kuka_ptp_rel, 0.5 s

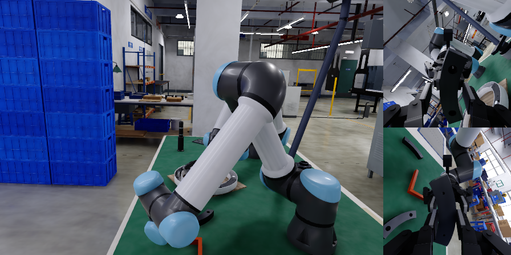R joints 54 37 102 209 85 119, 390 293 221, 49 81 -33, 58 -2 81, 28. L joints -30 35 104 26 62 -71, 416 338 206, -47 -82 33, -58 0 -82, 48. Camera 462 1150 542, 1 -97 -23, -100 -2 3

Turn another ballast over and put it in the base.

R: PTP_REL {A1 -0.33, A2 -1.14, A3 1.08, A4 -1.07, A5 -0.31, A6 -0.13}
R: GRIP(17.9)
L: PTP_REL {A1 -0.65, A2 0.77, A3 -0.98, A4 0.34, A5 0.44, A6 0.76}
L: GRIP(48.5)
